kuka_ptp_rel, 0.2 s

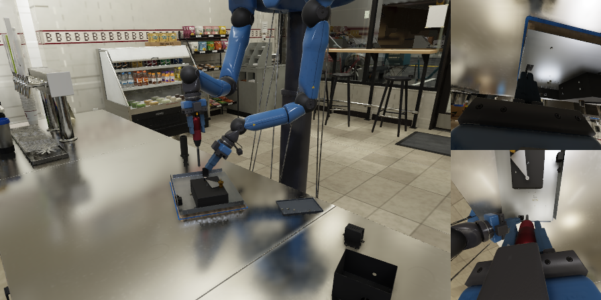R joints -21 26 87 9 -107 -50, 552 4 242, 4 17 -98, 96 -26 -1, 36. L joints -30 -3 83 -5 -41 8, 492 -7 56, 58 -26 -77, 42 91 0, 1. Torso joints 778. Base. Camera 1239 996 597, -60 -72 -35, -76 65 -3

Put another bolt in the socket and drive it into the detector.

R: PTP_REL {A1 -0.33, A2 -0.68, A3 0.98, A4 -0.03, A5 -0.24, A6 0.36}
R: GRIP(0.4)
L: PTP_REL {A1 -0.01, A2 -0.03, A3 0.05, A4 -0.01, A5 -0.01, A6 0.01}
L: GRIP(0.0)
